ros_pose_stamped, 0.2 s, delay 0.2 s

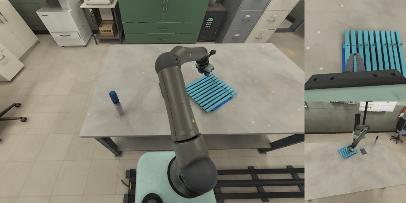R 662 -266 76, 13 -53 -84, -82 -53 21, 6. Base. Camera 5 148 675, 57 -1 -82, -2 -100 0
pose: {position: {x: 0.6618, y: -0.2656, z: 0.0760}, orientation: {x: 0.855, y: -0.436, z: 0.183, w: 0.215}}
gripper: {position: 0.0060}
base: {forward: 0.0000, left: 0.0000, turn_left: 0.000}

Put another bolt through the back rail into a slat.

pose: {position: {x: 0.6762, y: -0.2998, z: 0.0549}, orientation: {x: 0.795, y: -0.537, z: 0.232, w: 0.160}}
gripper: {position: 0.0000}
